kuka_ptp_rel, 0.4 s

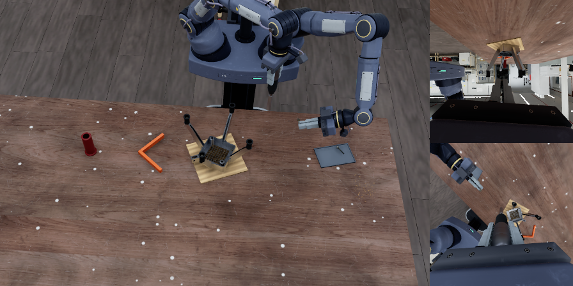R joints -44 50 -2 40 -14 103 -15, 479 90 479, 0 0 -100, 83 -56 0, 31. L joints 37 47 4 91 38 77 30, 442 229 196, 1 -94 -35, 99 -3 10, 4. Torso joints 574. Base. Camera 1623 -54 1661, -59 -2 -81, -7 100 2

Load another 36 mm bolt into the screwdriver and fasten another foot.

R: PTP_REL {A1 -4.27, A2 2.23, A3 0.85, A4 3.98, A5 0.88, A6 -4.88, A7 6.28}
R: GRIP(0.0)
L: PTP_REL {A1 -0.44, A2 3.89, A3 4.12, A4 3.28, A5 7.35, A6 1.99, A7 2.04}
L: GRIP(0.0)
